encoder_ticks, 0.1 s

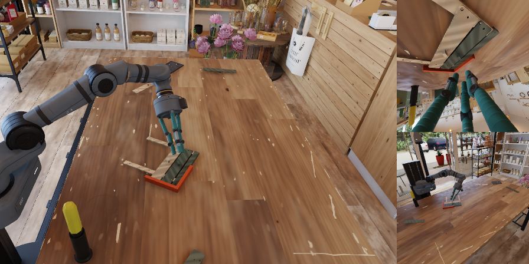R joints -55 24 60 47 -83 109 49, 640 171 85, 22 -73 -64, 75 54 -37, 22. Torso joints 584. Base. Camera 589 -669 802, 11 79 -60, 99 -9 6
1418,2322,2736,2587,1107,3287,2610,22,584,0,0,2048

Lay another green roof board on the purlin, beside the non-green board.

1427,2318,2737,2583,1101,3290,2599,22,584,0,0,2048
